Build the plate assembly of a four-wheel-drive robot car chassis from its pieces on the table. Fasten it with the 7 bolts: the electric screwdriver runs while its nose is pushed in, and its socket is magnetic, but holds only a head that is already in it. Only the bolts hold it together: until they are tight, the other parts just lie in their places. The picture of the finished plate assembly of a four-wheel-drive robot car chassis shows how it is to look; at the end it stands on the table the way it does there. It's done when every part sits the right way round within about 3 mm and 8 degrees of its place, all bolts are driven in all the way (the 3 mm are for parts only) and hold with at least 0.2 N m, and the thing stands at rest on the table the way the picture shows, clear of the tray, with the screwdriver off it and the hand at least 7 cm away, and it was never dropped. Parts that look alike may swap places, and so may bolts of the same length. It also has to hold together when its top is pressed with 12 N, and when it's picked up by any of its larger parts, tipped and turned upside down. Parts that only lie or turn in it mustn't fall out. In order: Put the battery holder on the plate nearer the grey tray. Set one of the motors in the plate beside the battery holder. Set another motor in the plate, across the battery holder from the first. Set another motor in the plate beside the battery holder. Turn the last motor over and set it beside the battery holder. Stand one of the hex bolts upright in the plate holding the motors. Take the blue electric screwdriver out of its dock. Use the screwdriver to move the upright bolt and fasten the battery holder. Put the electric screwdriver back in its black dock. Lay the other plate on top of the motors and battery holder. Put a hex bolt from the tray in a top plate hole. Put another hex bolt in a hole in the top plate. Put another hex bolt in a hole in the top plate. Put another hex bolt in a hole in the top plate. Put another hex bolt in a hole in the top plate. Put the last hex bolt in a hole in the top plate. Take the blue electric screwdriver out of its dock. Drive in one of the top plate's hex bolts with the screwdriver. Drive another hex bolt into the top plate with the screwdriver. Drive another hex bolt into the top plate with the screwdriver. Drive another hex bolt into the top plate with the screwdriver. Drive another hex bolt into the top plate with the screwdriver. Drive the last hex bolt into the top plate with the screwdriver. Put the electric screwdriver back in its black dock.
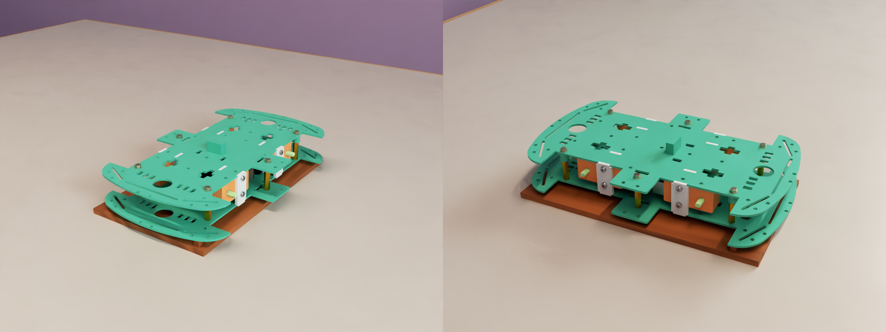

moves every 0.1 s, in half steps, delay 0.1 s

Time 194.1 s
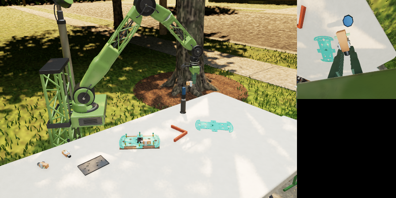C524 R578664667500600500493500600018e494523649

B462478497
B457476496
B452473496
B448470496
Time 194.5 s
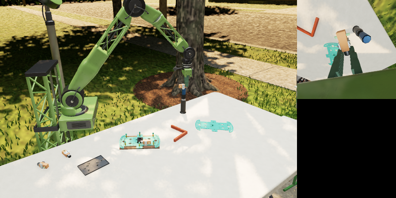C524 R561664653500600500494500600018e477523636

B445468495
B443467495
B441466495
B441465495
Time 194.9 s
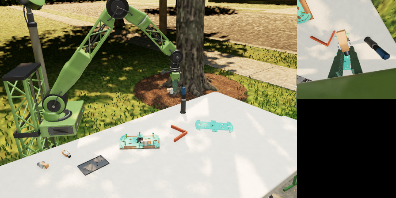C524 R537664633500600500495500600018e453523617

B441465495
B441465495
B443466495
B446467495
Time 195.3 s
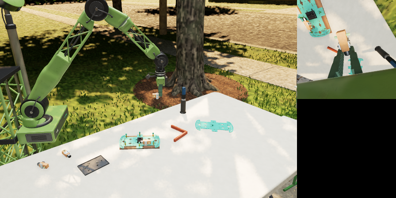C524 R513664612501600500497500600018e428523598

B450468496
B453471496
B457474496
B463477497
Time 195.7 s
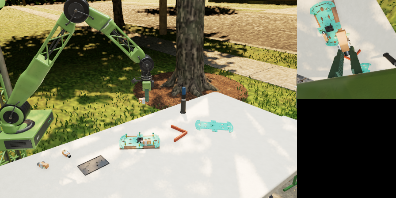C524 R493664595501600500498500600018e408523582

B469480497
B475484498
B481488498
B488492499
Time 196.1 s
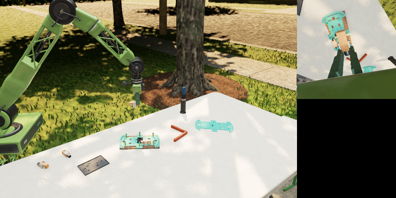C524 R482664587501600500499500600018e398523575

hold
hold
hold
hold
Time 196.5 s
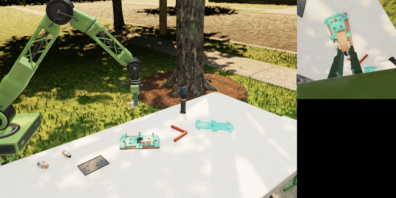C524 R481664585500600500499500600018e395523573

hold
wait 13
R500504500
R498514499
R498530499
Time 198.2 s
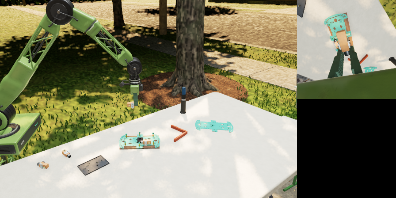C524 R480664585500600500499500600018e396524573

R500550497
R498570496
R498584496
R498592496
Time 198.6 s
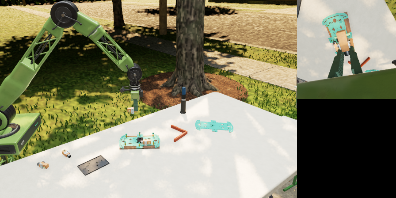C524 R480677584500600500499500600018e404530573

R498596496
R497592495
R498580496
R500564497
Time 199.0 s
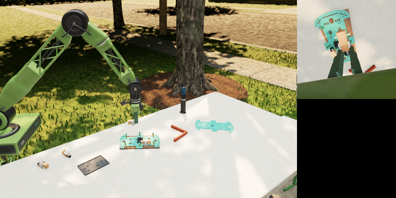C524 R480698583500600500499500600018e415541574

R498544499
R498524499500502500500
R500508500
hold
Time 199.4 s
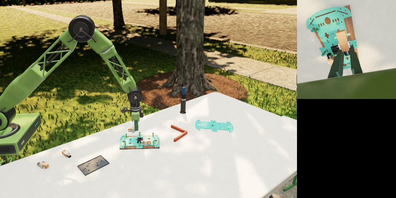C524 R480706583500600500499500600018e418545575

hold
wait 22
R498504499500500503500
R498510499500500506500
R501518498501500508500
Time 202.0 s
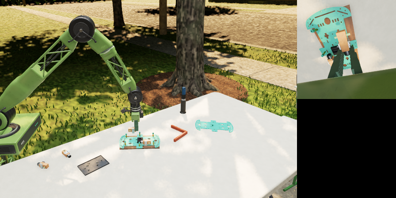C524 R479707583499600500499500600018e419546574

R501528498501500511500
R500536500499500510500
R500532500
R500524500
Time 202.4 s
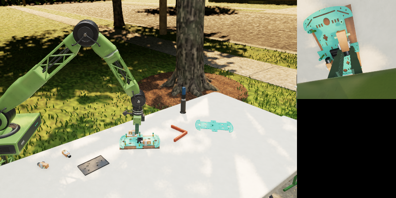C524 R479713583492600500500500600018e424552575

R500514500
R500508500
R500504500
R500504500
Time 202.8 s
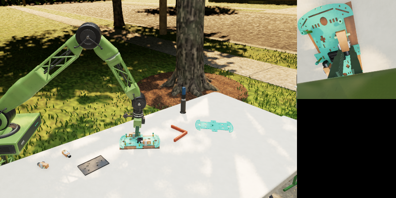C524 R479717583492600500499500600018e426554575

R499504502
hold
hold
R500504503
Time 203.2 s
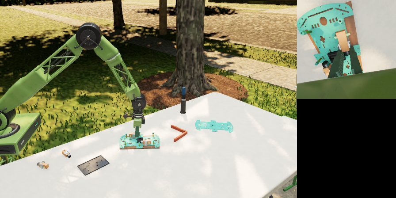C524 R479717583492600500499500600018e426554575

hold
R500504503
R500502503
hold
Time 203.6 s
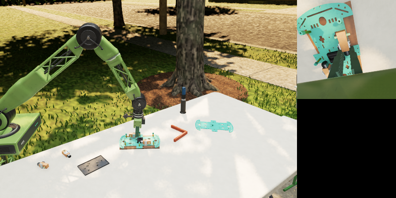C524 R480717583492600500499500600018e426555575

hold
R500502500
R500502500501500498500
R502502501
R503502500501500496500
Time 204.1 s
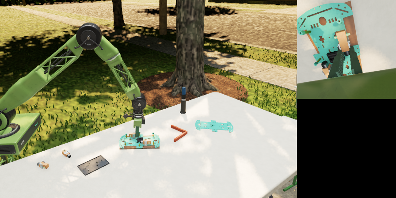C524 R480717583492600500499500600018e426555575

R503502500501500493500
R500502500501500493500
R500502500500500494500
R500502500500502494500
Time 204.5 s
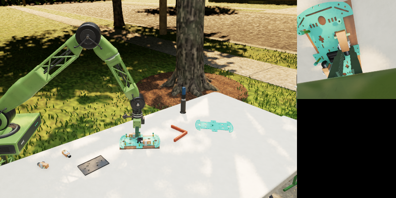C524 R480717583497600500499500600018e425553575

R500502500500502494500
R500502500501500496500
hold
hold
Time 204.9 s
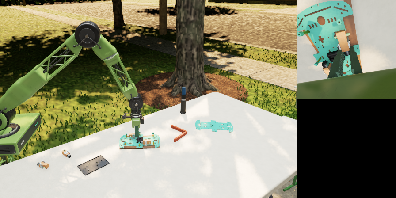C524 R480717583500600500499500600018e424553575

hold
hold
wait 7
R500504500500500497515
R500504500500500497509
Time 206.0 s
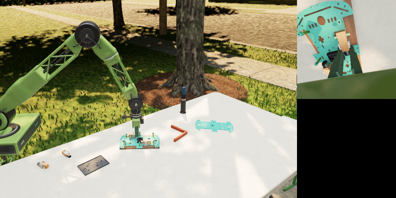C524 R480717583500600500499500600019e424553575

R500502500500500500500
hold
hold
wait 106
R500496500
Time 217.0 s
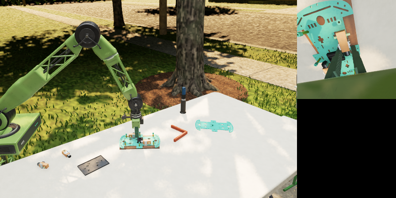C524 R480718583501600500499500600027e424553576

R500492500
R500486500
R500478500
R500472500
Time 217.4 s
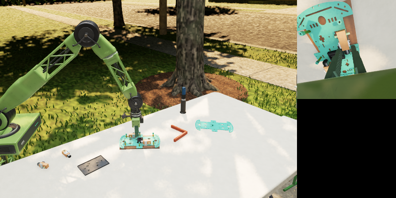C524 R480715583501600500499500600027e423552575

R500472500
R500478500
R500484500
R500492500
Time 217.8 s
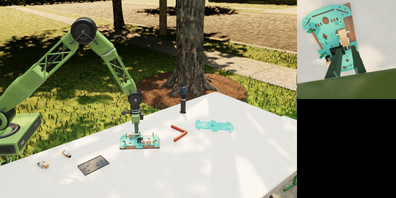C524 R480709583501600500499500600027e420547575

hold
hold
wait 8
R500496500
R500486500e500488500
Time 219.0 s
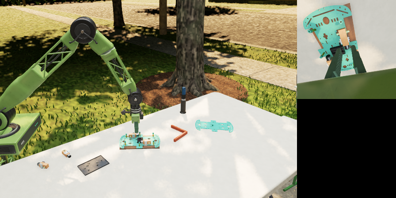C524 R480709583501600500499500600027e420547575

R500474500e502474501
R500464500e503462500
R500456500e503454500
R500446500e500444500
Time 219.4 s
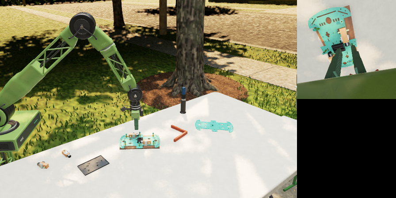C524 R480702583501600500499500600027e420541575

R500438500e503438500
R500434500e504430501
R500432500e510426501
R500434500e514424502
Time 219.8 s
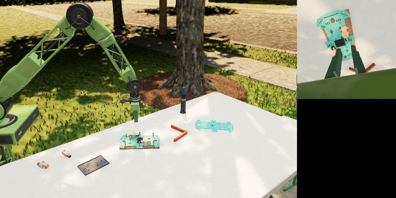C524 R480686583501600500499500600027e417526575

R500438500e521424503
R500444500e526426504
R500452500e531432504
R500462500e533442505
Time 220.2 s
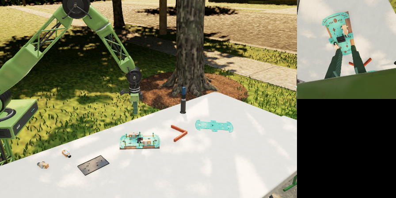C524 R480674583501600500499500600027e416514574

R500474500e533452505
R500488500e530468505
Re524480503
hold
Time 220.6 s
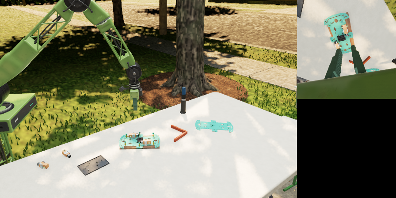C524 R480670583501600500499500600027e419508575

hold
hold
hold
hold
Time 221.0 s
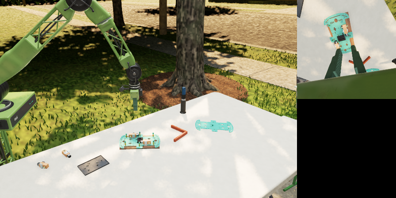C524 R480670583501600500499500600027e420508575

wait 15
B501500499
B502501496
R500500500 B503503493
B504503491
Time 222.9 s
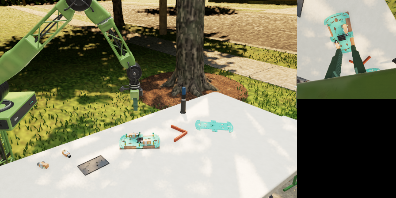C524 R481670582501600500500500600027e420508574

B506503489
B507505485
B508506482
B510507480
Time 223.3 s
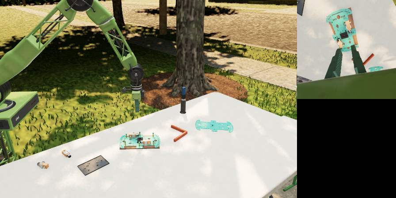C524 R484670576501600500504500600027e424508569

B512509478
B514510475
B515511473
B516513470
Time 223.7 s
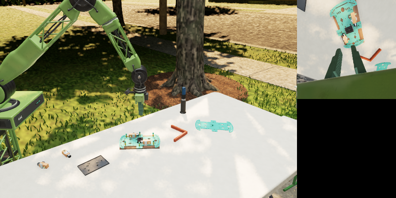C524 R489670566501600500510500599027e429508564

B517515468
B519517465
B521519463
B522522461
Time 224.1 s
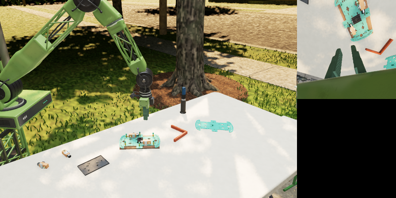C524 R498670549501600500522500598027e439508553

B523525459
B524527457
B525530455
B526533453
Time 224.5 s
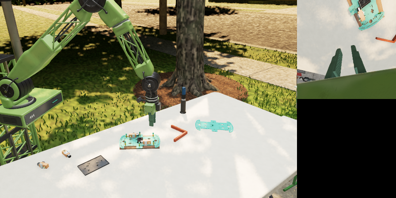C524 R506670531501600500534500594027e448508543

B527536451
B527540449
B526543448
B526546447
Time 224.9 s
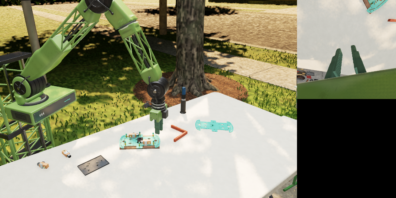C524 R514670512501600500548500588027e458508533

B525550446
B524554444
B523556443
B521559442
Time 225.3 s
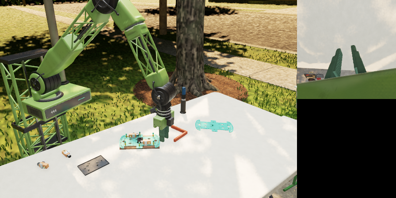C524 R519670495501600500562500578027e468508526

B519562441
B517565441
B514567440
B511568440
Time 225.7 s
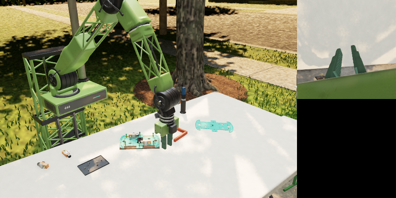C524 R520670481501600500576500566027e475508521

B508569439
B504570439
B501571439
B498571439
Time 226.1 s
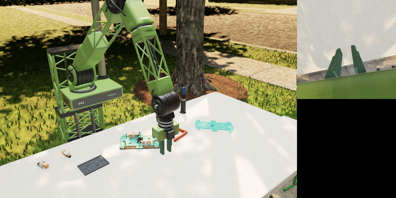C524 R517670473501600500587500550027e480508521

B495571439
B492570439
B488568439
B485567440
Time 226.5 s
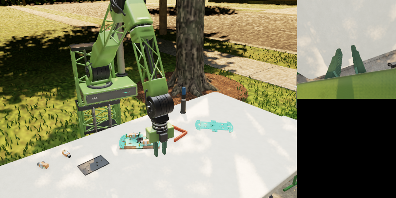C524 R509670470500600499594500533027e482508525

B482565441
B479562441
B478559442
B477556443
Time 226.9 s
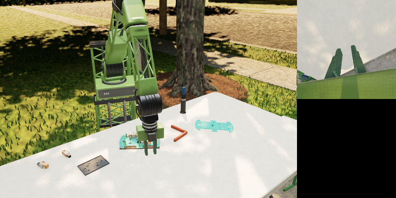C524 R498670473500600499599500515027e480508533

B474552444
B473549446
B473546447
B472543448
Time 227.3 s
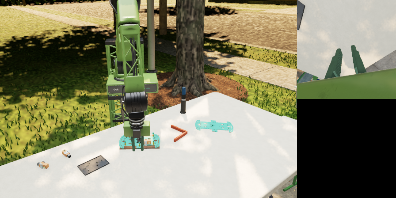C524 R484670481500600499600500498027e476508543

B472540450
B472536452
B472532453
B473529455
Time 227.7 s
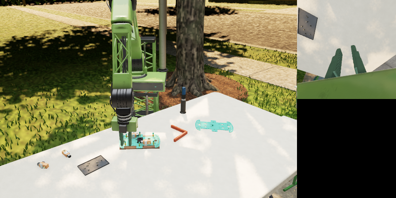C524 R469670493500600499598500482027e471508555

B475526457
B476524459
B477521461
B478518463
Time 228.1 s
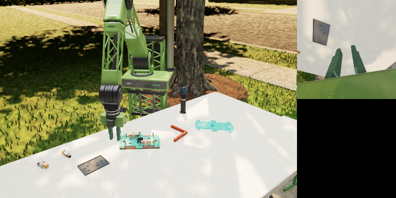C524 R455670505500600499595500470027e465508566

B479516465
B481514468
B483512470
B484510472
